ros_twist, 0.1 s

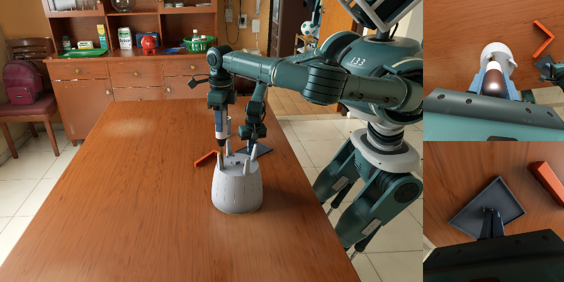R 401 -183 16, 3 -15 -99, 99 17 0, 2. L 545 130 294, -1 0 -100, -38 -93 0, 36. Base. Camera 595 1004 716, -2 -88 -48, -100 3 -3

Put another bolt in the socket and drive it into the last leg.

right_twist: {linear: {x: -0.002, y: -0.004, z: 0.005}, angular: {x: 0.00, y: 0.00, z: 0.00}}
right_gripper: {position: 0.000}
left_twist: {linear: {x: 0.000, y: 0.000, z: 0.000}, angular: {x: 0.00, y: 0.00, z: 0.00}}
left_gripper: {position: 0.000}
cmd_vel: {linear: {x: 0.000, y: 0.000}, angular: {z: 0.00}}
